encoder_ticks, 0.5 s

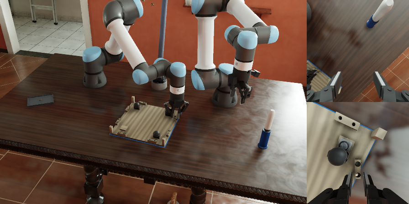R joints 52 32 93 125 90 33, 349 176 56, 0 0 -100, -33 95 0, 22. L joints -26 -13 109 96 90 -76, 469 469 296, -1 0 -100, 77 64 -1, 63. Camera 1724 401 1075, -80 -20 -56, -25 97 1
2645,2417,3104,3474,3073,2429,22,1754,1896,3292,3138,3073,1183,63

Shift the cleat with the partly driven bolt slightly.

2646,2429,3112,3495,3073,2430,22,1754,1896,3292,3138,3073,1183,63
